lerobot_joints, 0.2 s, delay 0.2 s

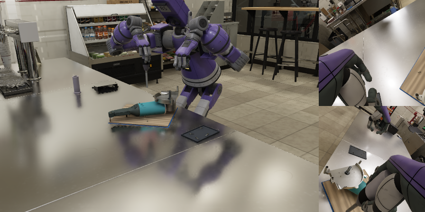R joints 116 28 -54 112 81 -84 20, 471 29 262, 1 7 -100, 51 86 6, 29, tips 16 23 124, 24 67 126, 6 68 125, -10 43 55. L joints 101 58 -31 103 64 -98 27, 559 327 259, 0 -1 -100, -100 0 0, 7, tips 17 -31 107, 18 -63 108, 6 -43 74, -10 -40 66. Torso joints 312. Base. Camera 1632 1081 572, -72 -60 -34, -63 77 -2
{"right_j1.pos": 115.5, "right_j2.pos": 28.1, "right_j3.pos": -53.9, "right_j4.pos": 111.9, "right_j5.pos": 81.4, "right_j6.pos": -84.2, "right_j7.pos": 20.4, "right_grip.pos": 31, "right_thumb_x.pos": 15.5, "right_thumb_y.pos": 23.1, "right_thumb_z.pos": 124.3, "right_index_x.pos": 23.6, "right_index_y.pos": 67.2, "right_index_z.pos": 125.6, "right_middle_x.pos": 6.4, "right_middle_y.pos": 67.6, "right_middle_z.pos": 125.1, "right_ring_x.pos": -10.1, "right_ring_y.pos": 43.3, "right_ring_z.pos": 55.3, "left_j1.pos": 101.0, "left_j2.pos": 58.2, "left_j3.pos": -31.4, "left_j4.pos": 102.6, "left_j5.pos": 64.1, "left_j6.pos": -98.2, "left_j7.pos": 27.4, "left_grip.pos": 7, "left_thumb_x.pos": 17.2, "left_thumb_y.pos": -31.2, "left_thumb_z.pos": 106.6, "left_index_x.pos": 17.6, "left_index_y.pos": -63.3, "left_index_z.pos": 108.0, "left_middle_x.pos": 6.0, "left_middle_y.pos": -43.3, "left_middle_z.pos": 73.8, "left_ring_x.pos": -9.9, "left_ring_y.pos": -40.4, "left_ring_z.pos": 66.2, "t1.pos": 311.8, "forward.pos": 0.0, "left.pos": 0.0, "turn_left.pos": 0.0}

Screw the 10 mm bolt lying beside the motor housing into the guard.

{"right_j1.pos": 115.6, "right_j2.pos": 28.2, "right_j3.pos": -53.7, "right_j4.pos": 111.9, "right_j5.pos": 81.6, "right_j6.pos": -84.3, "right_j7.pos": 20.4, "right_grip.pos": 15, "right_thumb_x.pos": 18.3, "right_thumb_y.pos": 53.2, "right_thumb_z.pos": 114.3, "right_index_x.pos": 21.7, "right_index_y.pos": 50.9, "right_index_z.pos": 120.4, "right_middle_x.pos": 5.9, "right_middle_y.pos": 53.8, "right_middle_z.pos": 119.3, "right_ring_x.pos": -10.0, "right_ring_y.pos": 43.2, "right_ring_z.pos": 55.3, "left_j1.pos": 101.0, "left_j2.pos": 58.2, "left_j3.pos": -31.4, "left_j4.pos": 102.7, "left_j5.pos": 64.1, "left_j6.pos": -98.3, "left_j7.pos": 27.5, "left_grip.pos": 8, "left_thumb_x.pos": 17.2, "left_thumb_y.pos": -30.8, "left_thumb_z.pos": 107.0, "left_index_x.pos": 17.5, "left_index_y.pos": -62.7, "left_index_z.pos": 107.8, "left_middle_x.pos": 5.8, "left_middle_y.pos": -43.7, "left_middle_z.pos": 73.4, "left_ring_x.pos": -9.9, "left_ring_y.pos": -40.4, "left_ring_z.pos": 66.3, "t1.pos": 311.9, "forward.pos": -11.8, "left.pos": -41.6, "turn_left.pos": -0.1}
